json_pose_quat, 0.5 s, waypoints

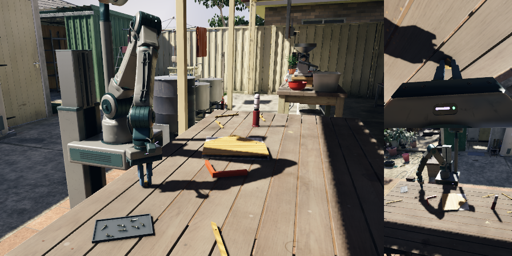R 340 -276 18, 0 0 -100, -63 -77 0, 15. Base. Camera 817 -1099 451, -34 91 -25, 94 35 -1
{"arm": {"position": [0.340, -0.276, 0.018], "rotation": [0.001, 0.942, -0.336, 0.001], "gripper": 0.015}, "base": [0.000, 0.000, 0.000]}

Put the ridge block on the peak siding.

{"arm": {"position": [0.340, -0.276, 0.151], "rotation": [0.001, 0.942, -0.336, 0.002], "gripper": 0.000}}
